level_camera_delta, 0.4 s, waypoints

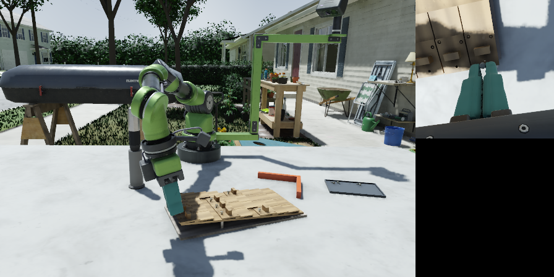R -65 292 590, 19 98 7, 34 0 -94, 6. Camera 359, 0 24 97, 100 -1 0

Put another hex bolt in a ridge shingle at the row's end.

R501502500500500500497
